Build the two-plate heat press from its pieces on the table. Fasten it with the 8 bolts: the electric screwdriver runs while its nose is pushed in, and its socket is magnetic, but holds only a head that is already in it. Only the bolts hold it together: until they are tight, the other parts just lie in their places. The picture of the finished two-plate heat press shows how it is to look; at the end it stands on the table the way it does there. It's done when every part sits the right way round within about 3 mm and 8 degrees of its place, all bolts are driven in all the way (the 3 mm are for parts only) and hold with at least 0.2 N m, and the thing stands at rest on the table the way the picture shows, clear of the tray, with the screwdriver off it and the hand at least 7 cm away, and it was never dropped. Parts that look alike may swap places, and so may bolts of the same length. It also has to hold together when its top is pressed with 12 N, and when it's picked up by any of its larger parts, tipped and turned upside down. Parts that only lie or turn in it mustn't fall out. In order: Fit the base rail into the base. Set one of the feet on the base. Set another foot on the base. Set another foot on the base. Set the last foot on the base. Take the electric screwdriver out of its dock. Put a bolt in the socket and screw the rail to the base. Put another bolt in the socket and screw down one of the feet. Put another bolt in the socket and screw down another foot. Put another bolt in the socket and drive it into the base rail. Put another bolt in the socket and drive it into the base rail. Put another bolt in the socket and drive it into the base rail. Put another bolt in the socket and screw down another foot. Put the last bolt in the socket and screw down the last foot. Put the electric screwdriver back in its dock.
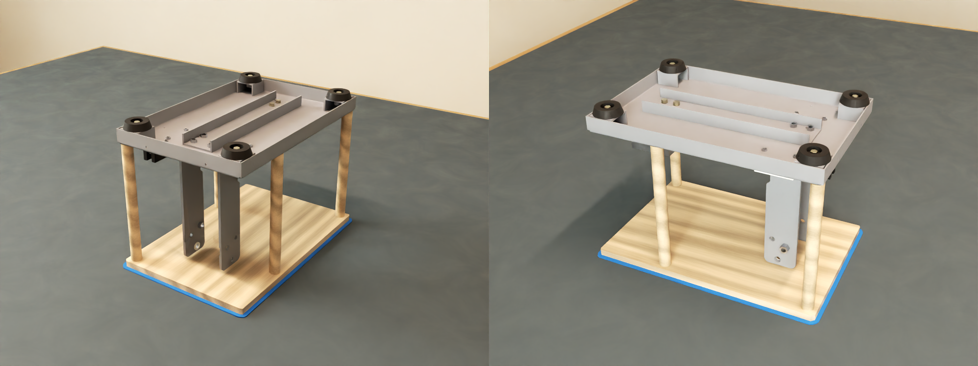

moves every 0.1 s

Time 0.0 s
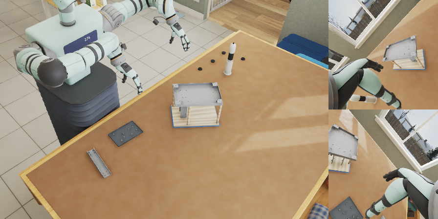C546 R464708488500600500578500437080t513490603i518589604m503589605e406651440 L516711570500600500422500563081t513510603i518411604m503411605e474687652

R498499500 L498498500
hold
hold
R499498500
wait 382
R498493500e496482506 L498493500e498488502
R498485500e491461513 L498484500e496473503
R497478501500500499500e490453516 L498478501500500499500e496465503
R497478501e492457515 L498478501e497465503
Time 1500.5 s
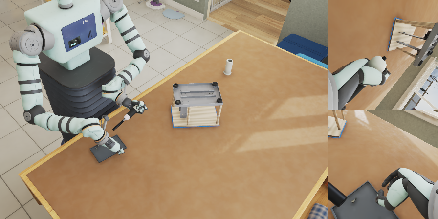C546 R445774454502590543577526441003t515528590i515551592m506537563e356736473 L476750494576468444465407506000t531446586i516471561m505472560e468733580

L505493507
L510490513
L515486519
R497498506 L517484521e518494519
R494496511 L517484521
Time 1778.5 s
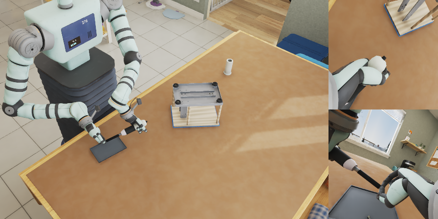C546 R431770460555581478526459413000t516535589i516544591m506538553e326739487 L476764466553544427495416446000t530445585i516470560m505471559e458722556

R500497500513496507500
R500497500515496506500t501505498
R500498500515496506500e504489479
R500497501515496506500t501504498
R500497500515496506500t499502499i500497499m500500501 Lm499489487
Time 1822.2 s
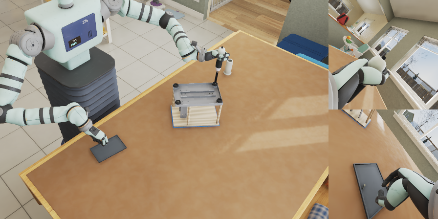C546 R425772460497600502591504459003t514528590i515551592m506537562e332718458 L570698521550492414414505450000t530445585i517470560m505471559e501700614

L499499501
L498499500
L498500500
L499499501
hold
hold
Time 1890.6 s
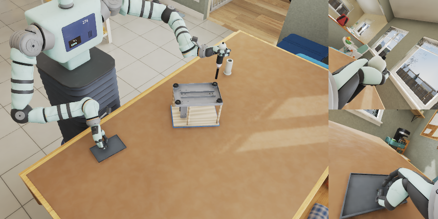C546 R431780463537593495494496400003t515528590i515551592m506537562e342736473 L570692521550492414414505449000t531445586i517470560m505471559e504691614

R500509502501506500500e505511515
R499507501
R499505500
R499503500
Rt500499501
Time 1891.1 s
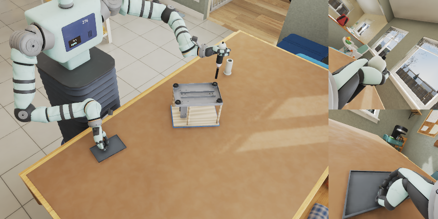C546 R431783463537593494491497400002t515529589i516551591m506537562e343739477 L570692521550492414414505449000t531445586i517470560m505471559e504691614

Rt499499502
hold
Ri499500501
Rt499498503
hold
Ri500499501 Lm499490487
Rt500500501i500499500
Rt500502499i501496498m500500499
Rt500505498i501494497m500500497
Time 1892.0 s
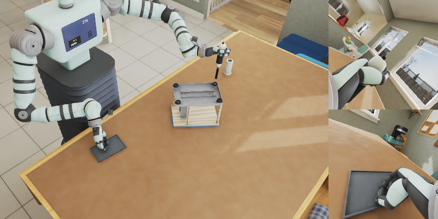C546 R431783464537593494491497400000t515530589i515549591m506537562e343739477 L570692521550492414414505449000t531445586i517470560m504471559e504691614

hold
Rm500500497 Lm500489488
Rt499503500i500498500m500500497
R498501500t500502500
Rt500503500i500498500m500500497 Lm501489488
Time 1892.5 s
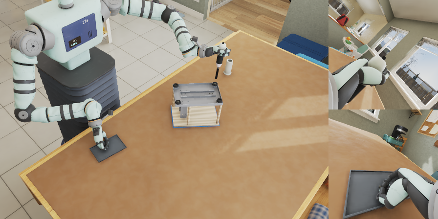C546 R431783463537593494491497400000t516533588i516545589m506537557e343739477 L570692521550492414414505449000t531445586i517470560m504471559e504691614

Ri501497499
Rm500500498
Rt500503500m500500498
Ri500497499m500500498
Rm500500498
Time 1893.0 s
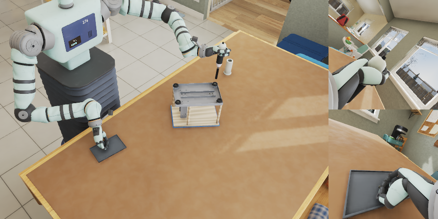C546 R431783463537593494491497400000t516534588i516545590m506537554e343739477 L570692521550492414414505449000t531445586i517470560m505471559e504691614

Rm500501498
Rt499504499
hold
hold
Ri501496499
hold
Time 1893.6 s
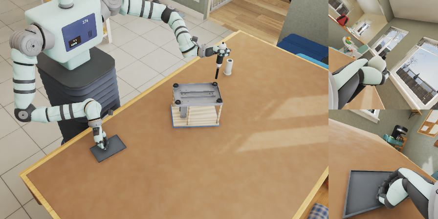C546 R431783464537593494491497400000t516534588i516545590m506538552e343739477 L570692521550492414414505449000t531445586i517470560m505471559e504691614

R498501499500499500500 L496498499m500490487
R498499499501496500500 L491498496499500502500
R498497499501492500500i500496498 L483498492497501504500
R499497499501486500500 L470497486495502507500
R499497499501482500500 L460498482494503509500e500502492
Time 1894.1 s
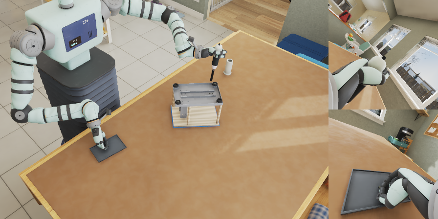C546 R431783463537593499503498400000t515534589i516545591m506538552e340735473 L563692518550491414413497450000t531445586i517470560m505471559e503692614

R498498499501481499500t501504498 L454498479492503511500
R498498499501481499500 L452499478492503512500
R499498499501480500500 L452500477492503512500m499489487
R499499500501482500500e496477479 L452500477491503512500e498508477
R499500500500486500500 L451499477491503512500
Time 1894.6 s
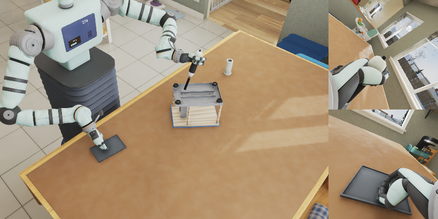C546 R431783463536593512535499406000t515534589i516545591m506538552e336724461 L540693507548488413414473457000t531445586i517470560m504471559e503696605

R499500500500491500500t500503499i500498499 L451499477492504513500
Rt500501500i500499500 L451499477492504513500
Rt500499500i500501500 L451498477491503512500e492508467
Rt500498500i500502500 L452498477491503512500m501489488
Rt500497500i500503500 L453500478491503512500
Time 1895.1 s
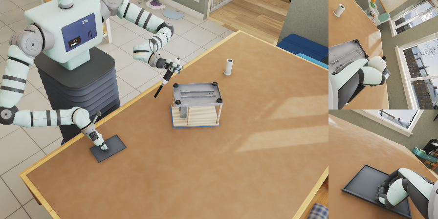C546 R430783463534593516545499411000t515533589i516545591m506538552e336721459 L511693493546483413422445470000t531445586i516470560m504471559e498702589

Rt500496500i500503500 L454506479491503513500e484512469
Rt499496500i499504500 L459516481491504514500
R499497501t499496500 L472531488491504514500
R500495502t499497501 L484543494491503513500e481534506
R500494502t500499501i500501501m500500502 L490549497491503512500
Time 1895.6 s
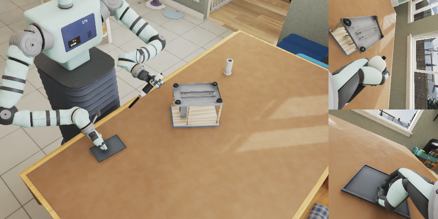C546 R430783463534593516545499411002t515529589i515550590m506538552e336721459 L493706484545479414437423486000t531445586i517470560m505471559e488714580

R500495502i500501501m500499505 L492551498491504512500e481531515
Rt500500501 L491551499491504512500
Rm500500505 L490551499492503513500e480525514
R499498501m500500505 L490552498492503513500
L491551498492504512500e481520511
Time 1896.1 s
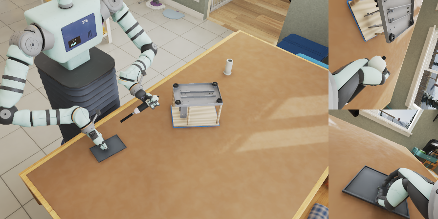C546 R430782463534593516545499411003t515528590i515550591m506537558e336720459 L489732482546474415454411502000t531445586i517470559m505471559e476730587

Rm500499503 L492548499492504511500
L493542499493503510500
L495530500496502508500
L497518501498502505500e496502502
hold
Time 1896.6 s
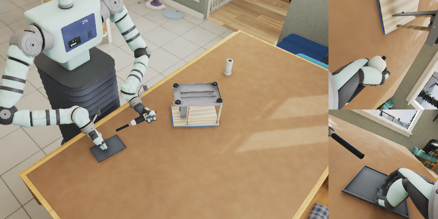C546 R430782463534593516545499411002t515528590i515550591m506536562e336720458 L485755480547471417470406516000t531445586i517470559m505471559e468736589

hold
L500499502
Rm499500501
L500498501500500501500
Lt497491494m500490487
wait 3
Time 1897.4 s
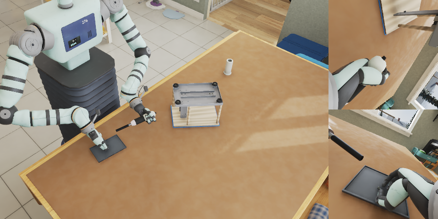C546 R430782463534593516545499411002t515528590i515551591m505536563e336720458 L485755480547471416471406516000t530445586i516470559m505471559e468736590

hold
hold
hold
Lt498491494
hold
hold
hold
hold
hold
hold
hold
hold
hold
hold
hold
hold
hold
hold
Lt499491494
hold
hold
hold
hold
Li502492482m500489488
hold
hold
hold
hold
hold
hold
hold
Lt497491494
Li501492482
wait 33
Lm499490487
hold
hold
Lm500490487
hold
hold
hold
hold
hold
Lm501490488
hold
hold
hold
hold
hold
hold
hold
hold
hold
hold
hold
hold
hold
hold
hold
hold
hold
Lm500490488
hold
hold
hold
hold
hold
hold
hold
hold
hold
hold
Lt499491494
Lm499490488
hold
Li502492482
hold
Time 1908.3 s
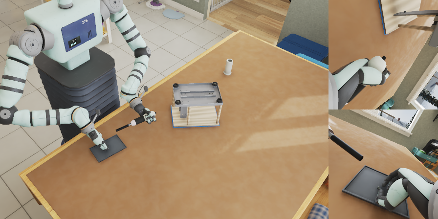C546 R430782463534593516545499411002t515528590i515551591m505536563e336720458 L485755480547471416471406516000t531445585i517470559m504471559e468736590

L498499500
L496501497
L492503493m501489488
L487504489
L486504489
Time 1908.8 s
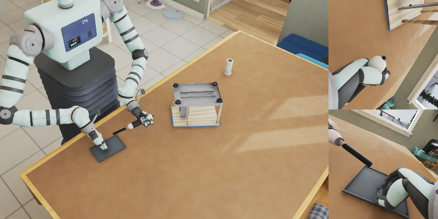C546 R430782463534593516545499411002t515528590i515551591m505536563e336720458 L481757476546471416471406516000t531445585i517470559m505471559e465737586

L490502492t497491494
L494500495
hold
Li501492482
hold
hold
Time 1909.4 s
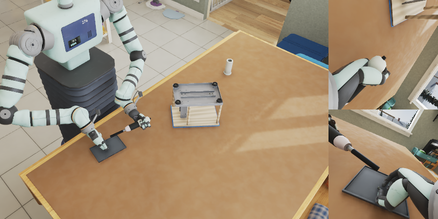C546 R430782463534593516545499411002t515528590i515551591m505536563e336720459 L478758474547471416471406516000t530445585i517470559m505471559e463737583

hold
hold
hold
hold
hold
Lm499490487
hold
hold
hold
hold
hold
hold
Lm501490488
hold
hold
hold
hold
hold
hold
hold
hold
hold
hold
hold
hold
hold
hold
hold
hold
hold
hold
hold
Lm500489488
hold
hold
hold
hold
hold
hold
hold
Lm499490488
hold
hold
hold
hold
hold
Lm501490487
hold
hold
hold
hold
hold
hold
hold
hold
hold
hold
hold
hold
hold
hold
hold
hold
hold
hold
hold
hold
hold
Lm500489488
hold
hold
hold
hold
hold
hold
hold
hold
hold
hold
hold
hold
hold
hold
hold
hold
hold
hold
hold
Lm500490487
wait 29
